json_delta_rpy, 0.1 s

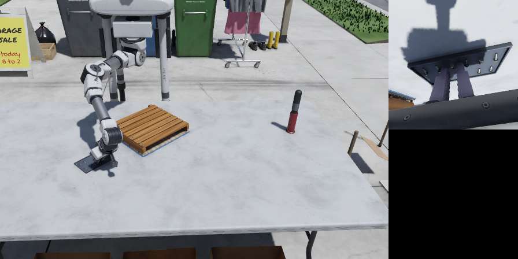R 794 -128 779, -40 -41 -82, 71 -70 0, 13. Base. Camera 2017 202 1727, -84 6 -54, 6 100 2

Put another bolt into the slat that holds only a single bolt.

{"arm": {"grip": 0.00}}
